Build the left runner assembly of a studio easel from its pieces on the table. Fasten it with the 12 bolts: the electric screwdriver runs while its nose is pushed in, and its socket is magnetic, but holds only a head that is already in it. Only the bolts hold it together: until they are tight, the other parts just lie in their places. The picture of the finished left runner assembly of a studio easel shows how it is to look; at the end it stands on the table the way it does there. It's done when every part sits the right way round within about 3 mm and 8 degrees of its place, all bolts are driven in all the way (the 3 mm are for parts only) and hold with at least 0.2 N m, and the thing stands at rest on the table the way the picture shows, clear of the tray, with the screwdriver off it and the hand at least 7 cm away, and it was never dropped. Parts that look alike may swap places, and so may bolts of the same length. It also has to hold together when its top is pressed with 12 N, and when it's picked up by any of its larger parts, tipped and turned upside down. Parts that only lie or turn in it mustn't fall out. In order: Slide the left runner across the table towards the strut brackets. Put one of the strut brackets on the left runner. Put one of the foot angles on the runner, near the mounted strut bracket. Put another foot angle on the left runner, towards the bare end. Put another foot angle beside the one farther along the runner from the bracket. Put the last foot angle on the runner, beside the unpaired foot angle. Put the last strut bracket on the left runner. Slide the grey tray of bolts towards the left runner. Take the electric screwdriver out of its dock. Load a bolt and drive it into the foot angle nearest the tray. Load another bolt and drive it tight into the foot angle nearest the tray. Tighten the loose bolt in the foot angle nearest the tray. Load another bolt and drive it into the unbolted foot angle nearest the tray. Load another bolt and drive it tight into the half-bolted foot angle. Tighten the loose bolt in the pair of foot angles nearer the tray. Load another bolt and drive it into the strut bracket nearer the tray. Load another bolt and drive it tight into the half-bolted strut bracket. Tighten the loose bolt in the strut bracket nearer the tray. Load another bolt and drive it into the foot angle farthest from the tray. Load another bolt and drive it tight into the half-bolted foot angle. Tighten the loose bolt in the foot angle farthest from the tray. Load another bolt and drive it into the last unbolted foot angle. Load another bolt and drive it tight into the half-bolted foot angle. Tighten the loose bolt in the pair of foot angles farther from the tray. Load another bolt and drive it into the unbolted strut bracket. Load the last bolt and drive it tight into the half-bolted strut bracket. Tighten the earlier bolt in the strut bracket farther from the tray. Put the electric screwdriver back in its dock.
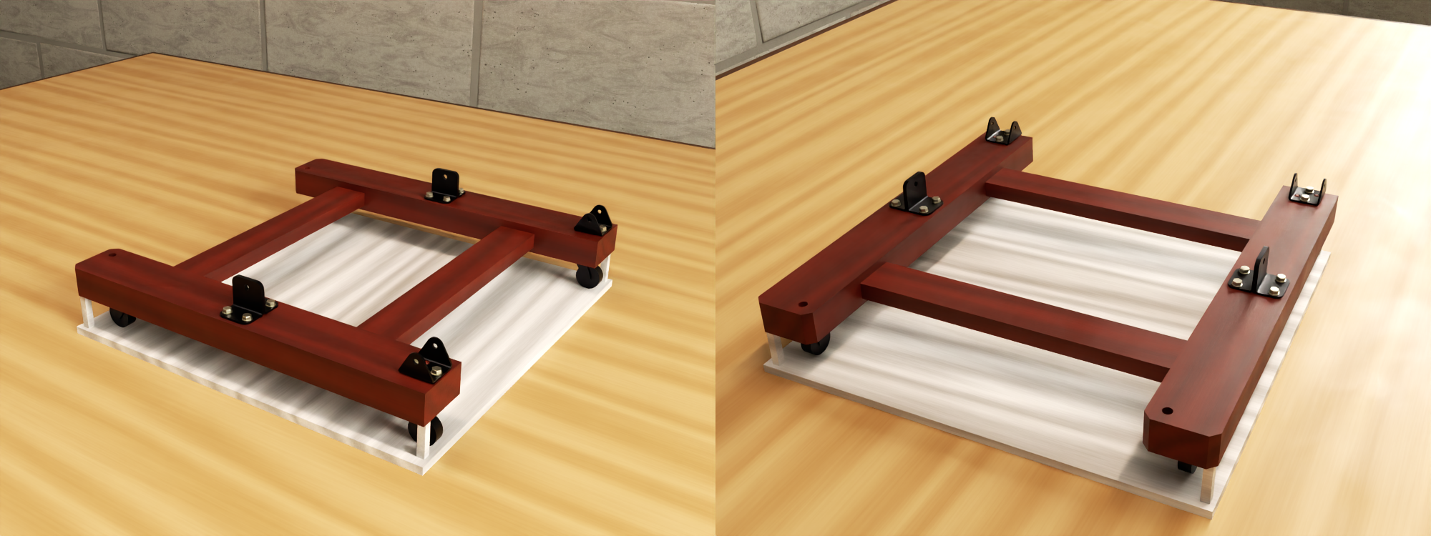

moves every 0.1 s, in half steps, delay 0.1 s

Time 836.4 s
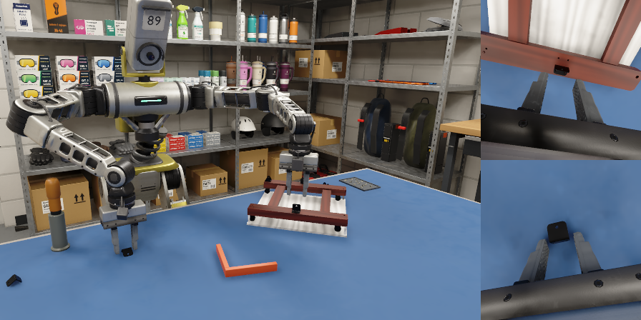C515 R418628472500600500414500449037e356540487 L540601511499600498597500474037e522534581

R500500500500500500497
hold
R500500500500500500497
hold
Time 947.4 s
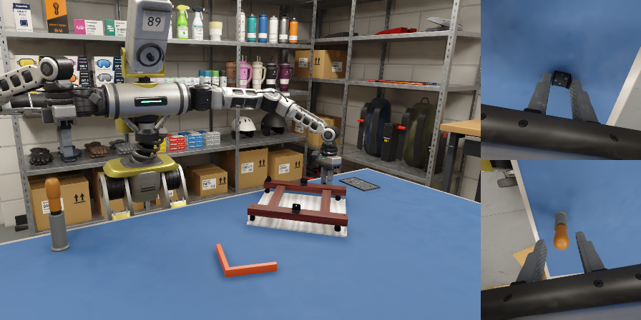C515 R381563481501600500558499418042e316530503 L588626609500600500459500591028e528542638

hold
L500500500500500500497
hold
L500500500500500500497
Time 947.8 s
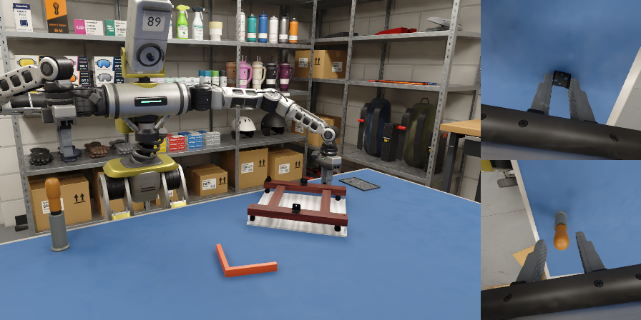C515 R381563481501600500558499418042e316530503 L588626609500600500459500591023e528542638

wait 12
L500498500
L500492500
L500482500
L499468498
L495458494
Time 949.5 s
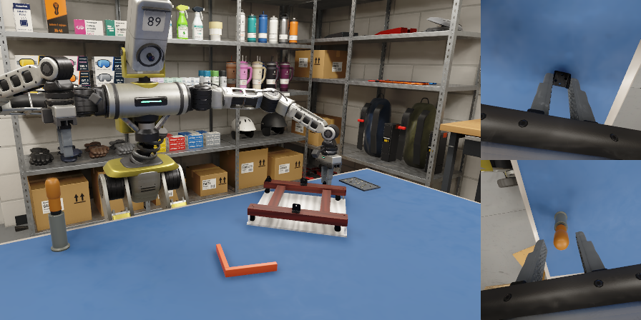C515 R382563481501600500558499418042e316530502 L588624609500600500459500591023e528541639

L485452486500504500500
L472452471500508500500
L458452455500510500500
L449456444500512500500
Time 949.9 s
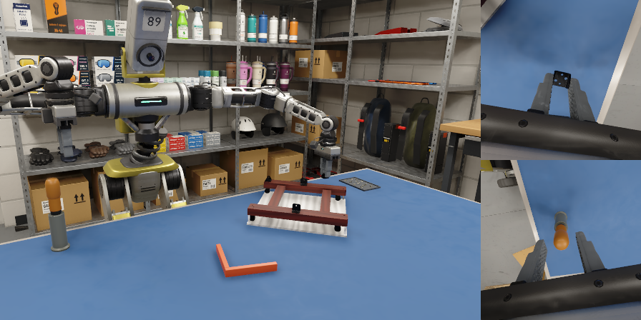C515 R381563481501600500558499418042e316530502 L584614606500600500461500592023e526539644

L443460438500514500500
L439464433500514500500
L440466431500514500500
L440470431501516502500
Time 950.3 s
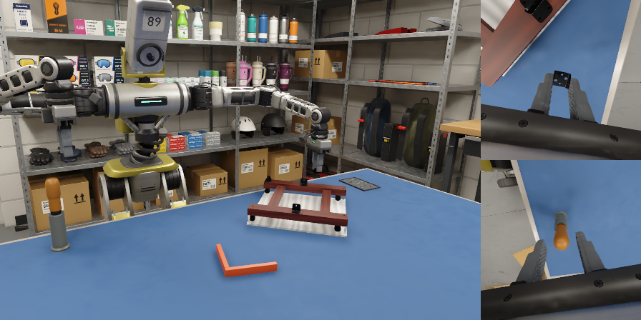C515 R381563481501600500558499418042e316530503 L572605593501600500471500596023e525538647

L438474429501516502500
L437478428498516501500
L437480430498516501500
L438482432500516500500e513486460
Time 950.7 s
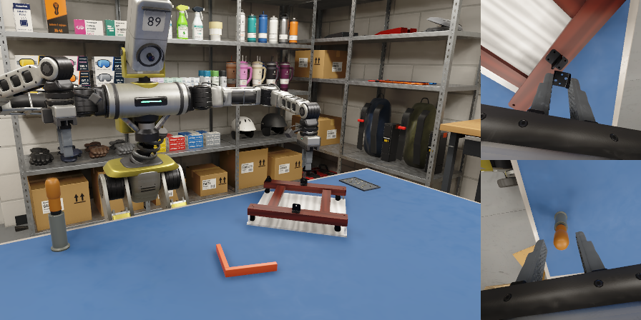C515 R381563481501600500558499418042e316530502 L558599577501600500483500599023e527537642

L436484426500516500500
L433488423498516501500
L431492424500516503500e511486440
Re503506497 L433492426501516502500
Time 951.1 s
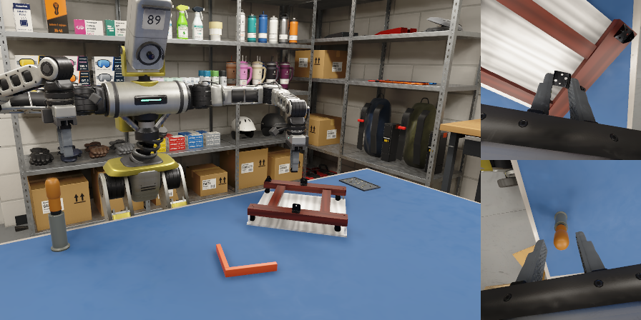C515 R381563481501600500558499418042e316529503 L543595561501600500495500600023e530535632

L434494427500516500500
L435498429500516500500e502490432
L438502429498516501500
L440506428498516501500
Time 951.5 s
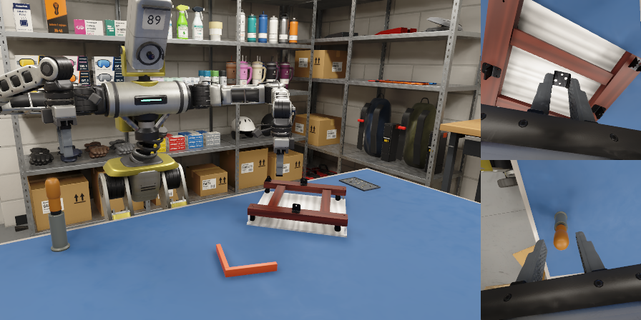C515 R382563481501600500558499418042e316531502 L528594545501600501508499600023e531532616

L438510429500516500500
L440514431499516498500e485496422
L443518438497514500500
L451522450498512501500
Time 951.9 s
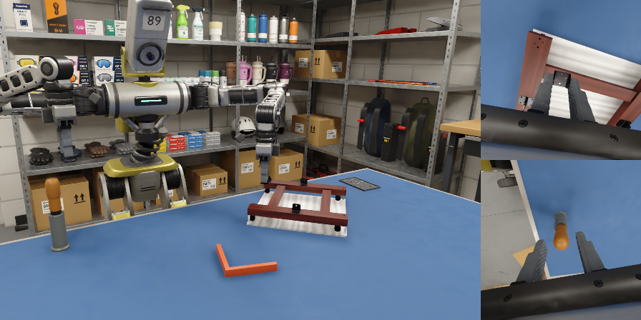C515 R382562481501600500558499418042e316531502 L515597529501600500520499598023e529531599

L467528465500508500500
L483528480500504500500
L495524494
L497518500
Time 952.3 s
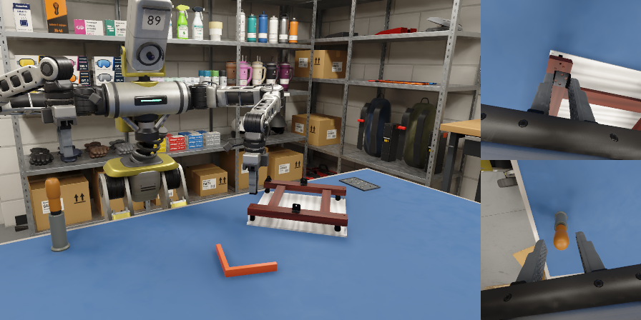C515 R381563481501600500558499418042e316531502 L507602521501600500526499597023e526534589

hold
hold
hold
hold
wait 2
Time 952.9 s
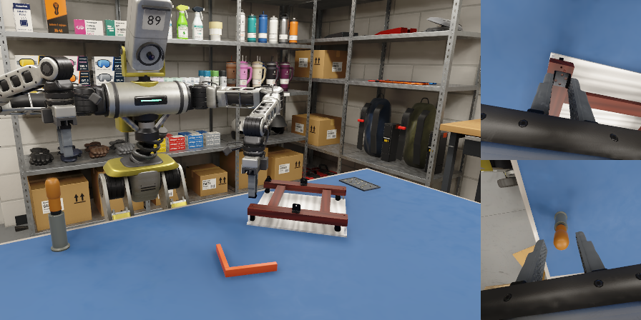C515 R381563481501600500558499418042e316531502 L507604521501600500526500597023e526535589

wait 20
L500502500
L502506499
L502512499
L500520500
L500528500
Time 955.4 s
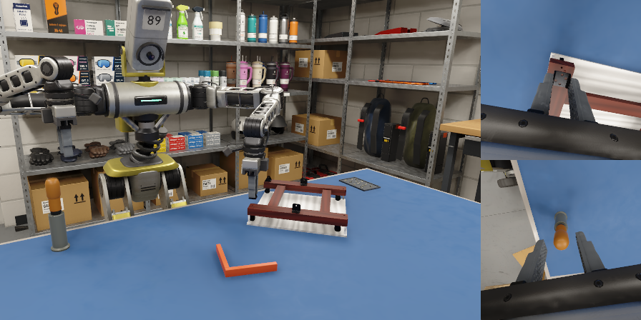C515 R381563481501600500558499418042e316531502 L507606521501600500526500597023e526535589

L502526499
L502520499
L500514500
L500508500
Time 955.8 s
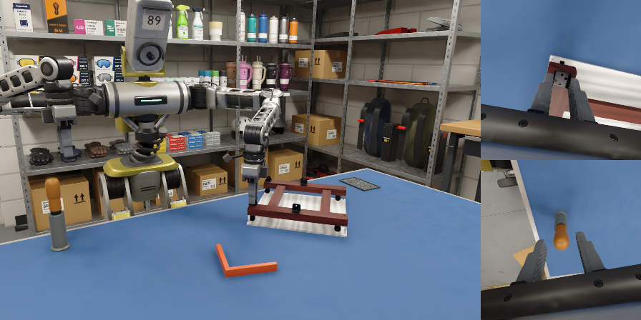C515 R381563481501600500558499418042e316531502 L507611521501600500526500597023e525538588

hold
hold
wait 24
L500502500499500498512
hold
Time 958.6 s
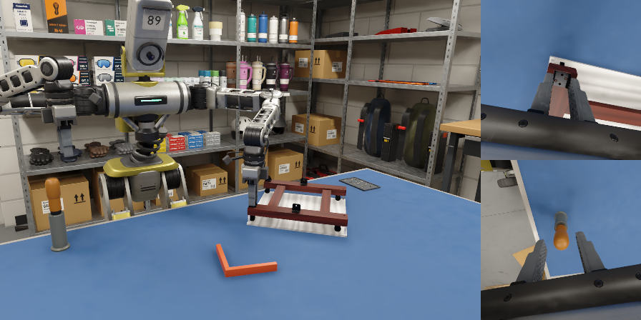C515 R381563481501600500558499418042e316531502 L507612521501600500526500597023e525539588

L500502500500500500500
hold
L498496501
L500492500
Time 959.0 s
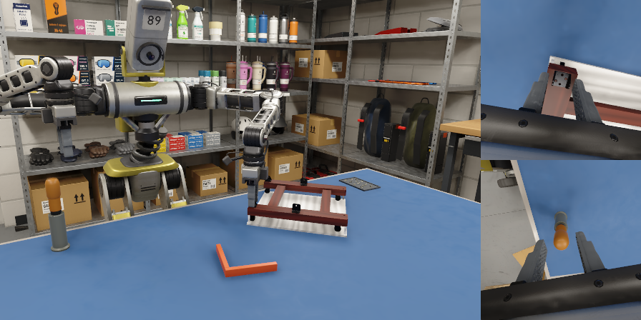C515 R381563481501600500558499418042e316531502 L507612521501600500526500597035e525539588

L500484500e500486500
L500472500
L500466500
L500466500
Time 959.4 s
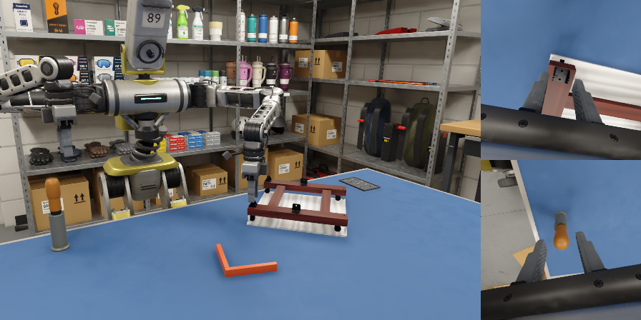C515 R381563481501600500558499418042e316529502 L507608521501600500526500597035e525536588

L500468500
L499476498
L499486498
hold
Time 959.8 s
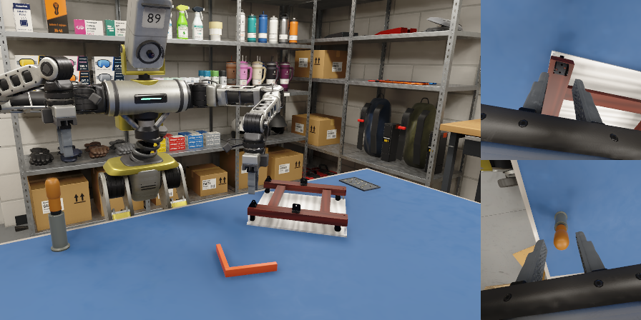C515 R381563481501600500558499418042e315529503 L507601521501600500526500597035e526534589

hold
hold
L500500500
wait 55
B493500500
B479500500
B465500500
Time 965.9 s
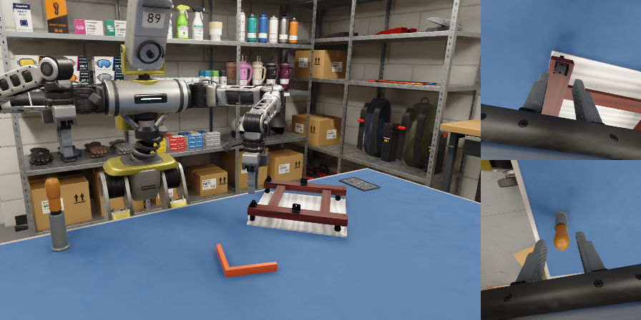C515 R381563482500600500558500418042e315529503 L506601521501600500526500597035e525533590

B459500500
B465500500
B480500500
B494500501
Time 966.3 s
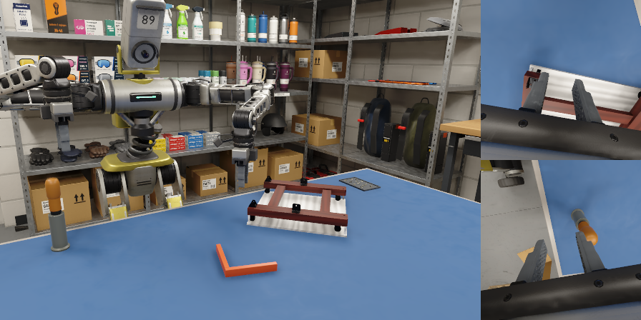C515 R373562496501600499558499418042e307529517 L498601536501600499526500597035e517533604

R506502495 L506502500 B501500506
R513500497501498502500 L508500509500498500500 B502500513
R520500499500496500500 L513500518500494500500 B501500521
R526500499500494500500 L517500522500494500500 B500500528
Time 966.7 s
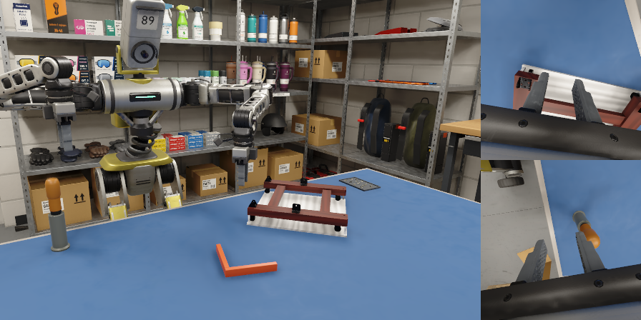C515 R376563496500600500560500420042e309529516 L500601540501600500524500597035e517533608

R526500499500494500500 L515500524500494500500 B500500534
R526500499500494500500 L513500524500494500500 B500500540
R526500499500494500500 L513500524501494502500 B500500546
R524500500500494500500 L513500524501494502500 B500500552
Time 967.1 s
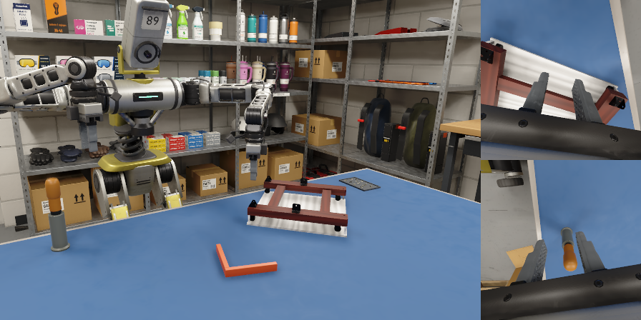C515 R394563495501600500571500429042e325529505 L510601556501600500509500600035e519533627

R523500502500494500500 L510500523500494500500 B500500558
R521500503500494500500 L508500522 B499500563
R518500505 L507500520500496500500 B499500567
R515500505500496500500 L503500519500496500500 B500500570
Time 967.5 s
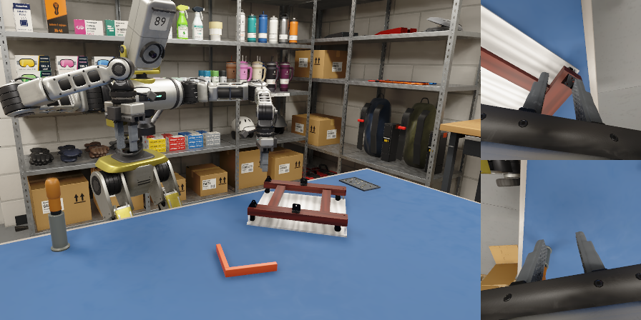C515 R420563498500600500585500447042e351528494 L520601583501600500487500599035e515534654

R514500504500496500500 L503500516500496500500 B501500574
R514500504499496498500 L502500514500496500500 B500500577
R512500505 L501500513 B500500579
R508498506500498500500 L499500511500498500500 B500500580
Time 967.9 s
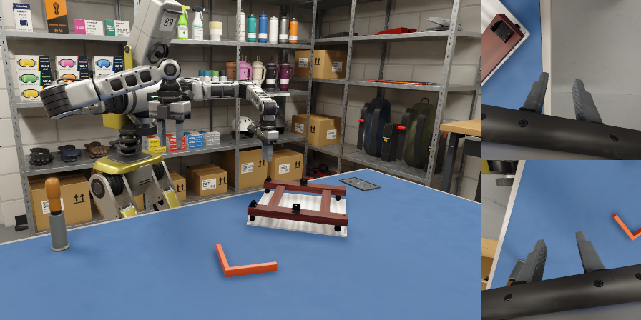C515 R449563509500600500595500470042e383528488 L525601616501600500462500592035e502534684

R505500503 L499500508 B500500582
R504500502500498500500 L500500506 B500500582
R503500503 L500500506500498500500 B500500582
B500500581
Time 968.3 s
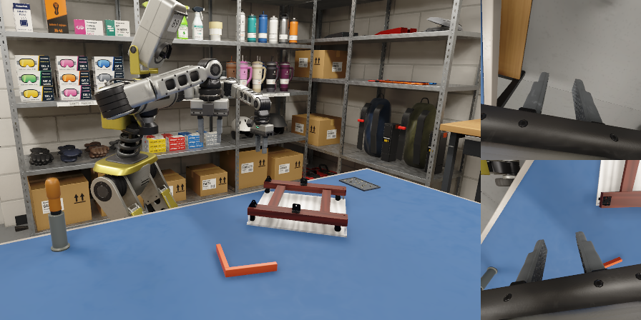C515 R476563527500600500600500496042e417528490 L520601651501600500439500579035e480534710

R499500498 L499500498 B500500580
R497500497 L500500494 B500500578
R496500495500502500500 L503500495500502500500 B500500575
R495500494 L505500493 B500500572
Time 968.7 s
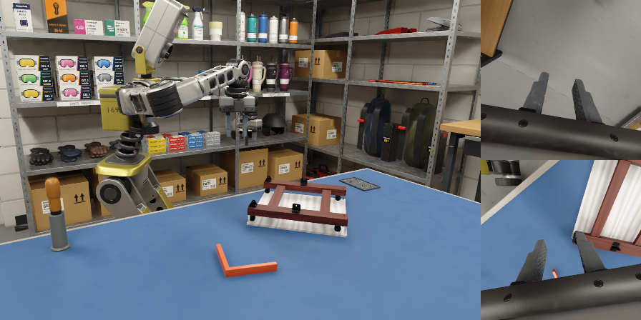C515 R495563550500600500598500521042e447528500 L507601681501600500421500561035e454534729

R495500491500502500500 L506500489500502500500 B500500569
R495500488500504500500 L508500488501504502500 B500500564
R492500485 L511500488501504502500 B500500559
R493500482502504499500 L512500487500504500500 B500500554
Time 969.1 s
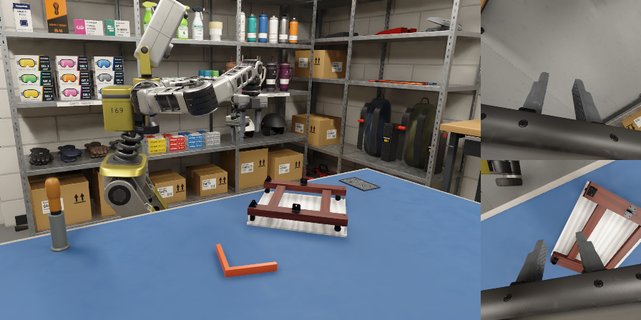C515 R506563572500600500592500540042e470528512 L492601702500600501411500545035e431534738

R494500484502504499500 L511500485500504500500 B500500549
R496500483500504500500 L514500485500504500500 B500500544
R494500481498504501500 L517500486500506500500e519494491 B500500537
R493500477500506500500 L518500484500506500500 B500500530
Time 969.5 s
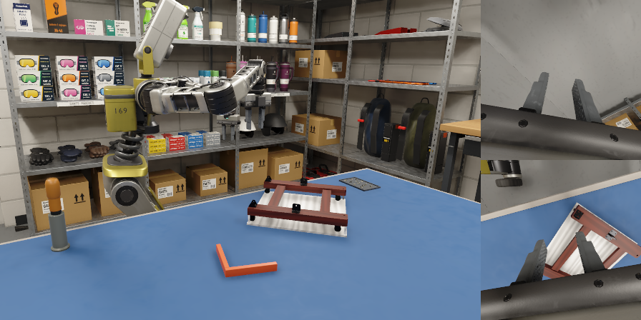C515 R510563586500600501586500551042e482529522 L481601714500600501406500534035e415534741

R493502474500506500500 L520500483500506500500 B500500524
R496500474500506500500 L520500480500506500500 B500500517
R496498477500506500500 L521500482500506500500 B500500510
R493500474500506500500 L521500482500506500500 B502500503
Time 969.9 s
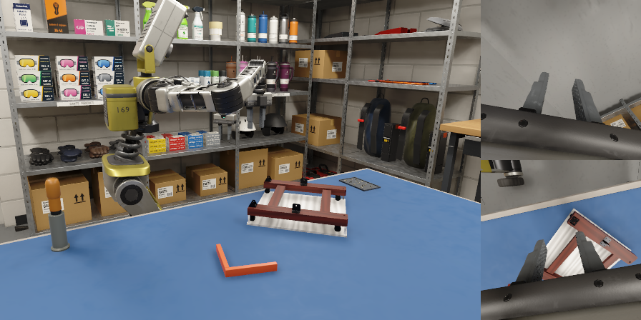C515 R511563590500600500584500554042e486529525 L478601717500600501405500531035e411534740

R495500476500506500500 L521498482500506500500 B509500500
R497500484500504500500 L516500488 B521500499
R500502494 L509502495500502500500 B534500500
R503502497500502500500 L506502498 B545500500
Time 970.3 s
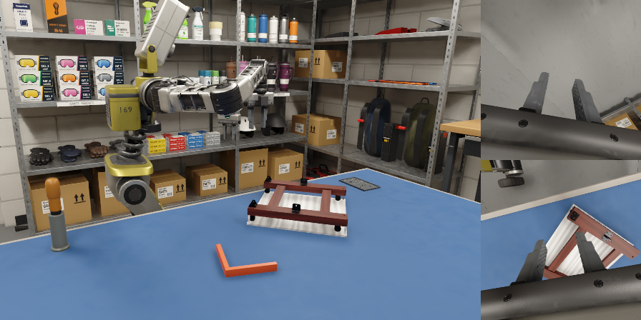C515 R514562587500600501586499551042e487529523 L485601715500600501406500534035e419534740

L504502499 B553500500
B558500500
B561500500
B561500500
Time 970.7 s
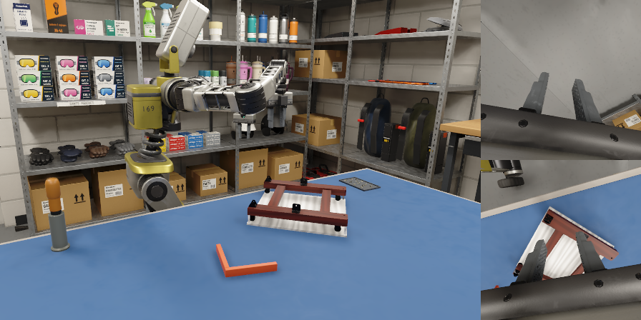C515 R534563596501600501587499550042e507529532 L506601724500600501406500535035e440534749

B557500500
B550500500
B541500500
B530500500
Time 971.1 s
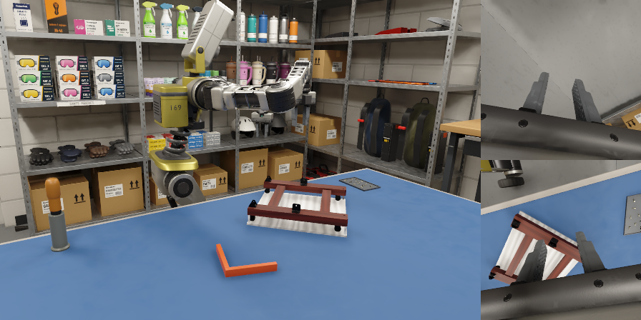C515 R558563607500600501587499550042e530529543 L529601735500600501406500534035e463534760

B518500500
R497498500500500500500 B506500499
R496498495 L500498497 B500500494
R494498487500502500500 L508498491502504499500 B500500486
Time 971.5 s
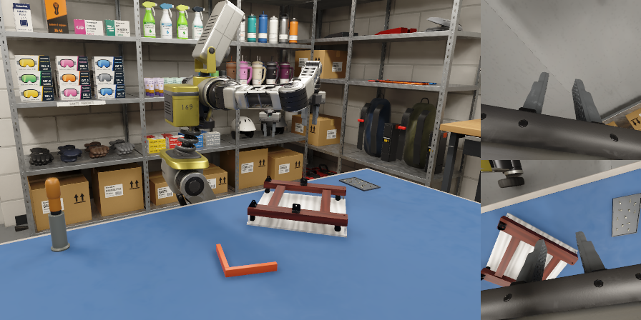C515 R566563611500600500587500550042e539529547 L538601739500600501406500535035e471534764

R494500478500506500500 L518500484500506500500 B503500476
R493502474500508500500 L524500479500506500500 B505500468
R491502471500506500500 L523500475500508500500 B506500460
R488500471500506500500 L520500474500508500500 B506500452
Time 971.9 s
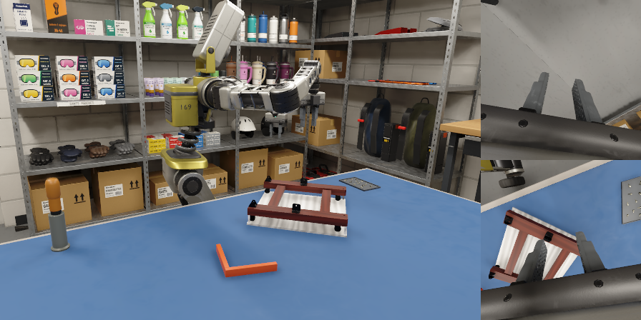C515 R563563599500600500592500540042e530530538 L548601730500600501410500544035e484534760

R486500472500508500500 L520500474500506500500e525494480 B507500445
R488500474500508500500 L517500474500506500500 B508500439
R489500478500506500500 L516500476500506500500 B509499433
R487500482500504500500 L513500478500506500500 B509499429
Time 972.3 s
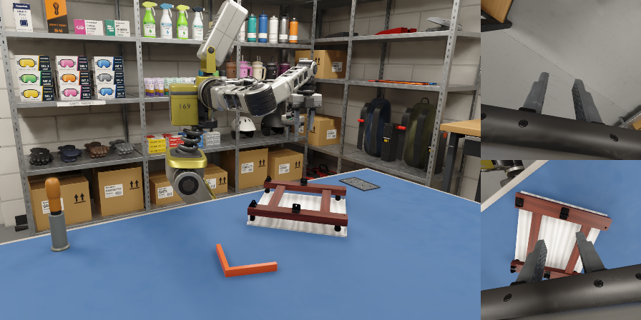C515 R553562576501600500598499519042e508530524 L567601707500600500422500563035e510534749

R488500484500504500500 L508498479 B509499426
R489500488500504500500 L505500485502504499500 B509499423
R491500492 L504500489 B509499421
R492500494500502500500 L503500492499502498500 B510500420
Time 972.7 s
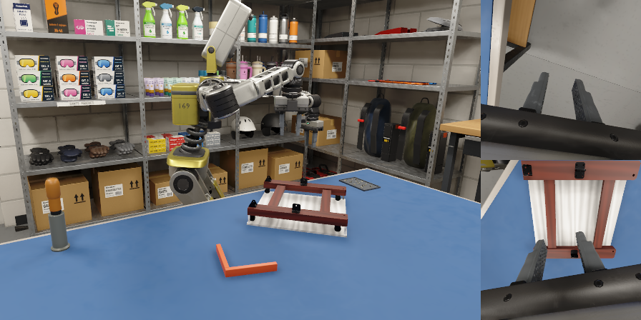C515 R536563552501600500600499493042e479531514 L584601674500600501441500581035e539534729

L500500494 B510500420
B510499422
R503500500 L498500501 B509499425
R506500500 L500498506 B509499428
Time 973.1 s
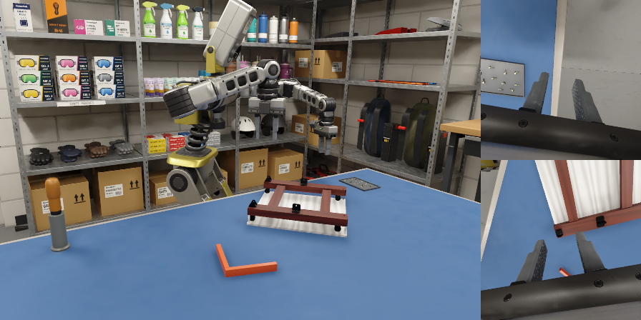C515 R515563535501600500595499468042e449531512 L592601640501600500464500593035e562534705

R510500505500498503500 L502498511500498500500 B508500432
R512500505501496502500 L503500516500496500500 B507500437
R517500507500496500500 L504500520500496500500 B507500444
R519500507499496498500 L504500523500496500500 B506499451
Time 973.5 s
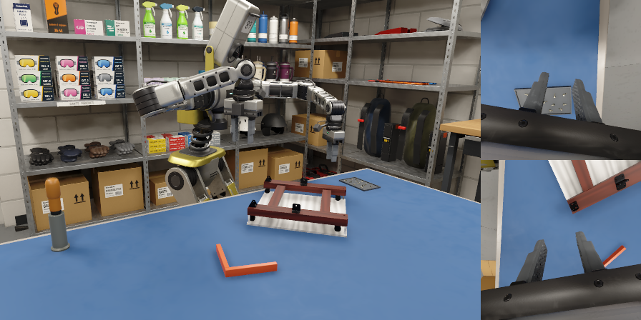C515 R496563525500600501587500450042e428531515 L593601613501600500483500599035e576534683

R524500506500494500500 L505500524500494500500 B505499458
R525500505500494500500 L505500527500492500500 B504500465
R527500506500494500500 L508500530500494500500 B503500474
R531500508500492500500 L510500533500494500500 B502500483
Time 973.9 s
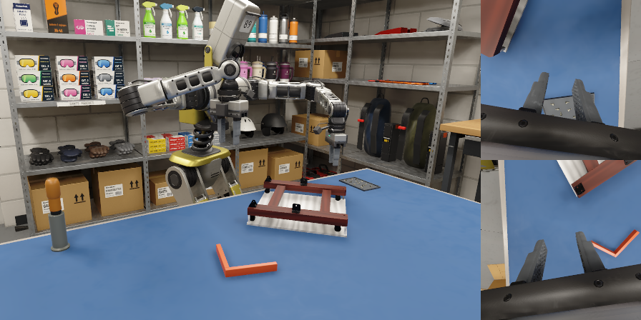C515 R487563521501600500582500442042e418530518 L591601600501600500492500600035e583534671

R532500506500492500500 L510500533500492500500 B501500492
R532500506500492500500 L510500533500492500500
R527500506500494500500 L508500527500494500500
R517500504500496500500 L504500517500496500500
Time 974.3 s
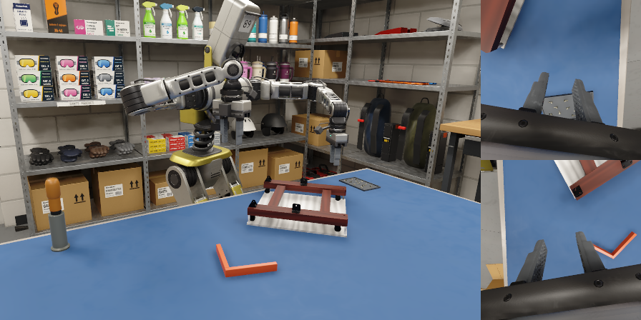C515 R490563521501600500583500444042e421530517 L593601603501600500490500599035e585534674

R508500501 L502500509e501492507
hold
hold
hold
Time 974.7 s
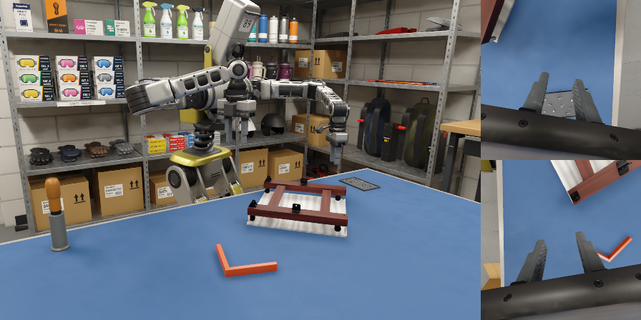C515 R493562522500600500584500446042e424529516 L594601606501600500488500599035e585533677

hold
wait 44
L505502503500504500505
L514506507500514500500
L527512513500528500514
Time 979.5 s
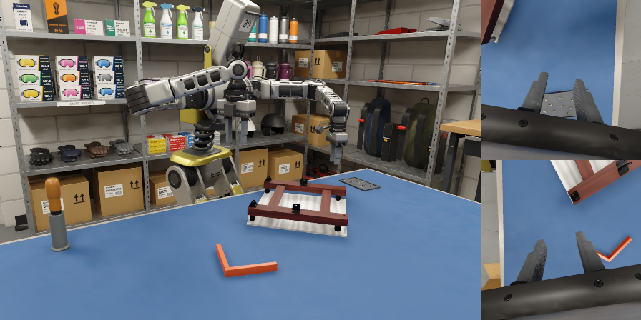C515 R493563522501600500584500446042e424529516 L594601606501600500489500599040e585533677

L542518521500544500500
L558524529500560500519
L564526534500570500500
L567530537501576502518
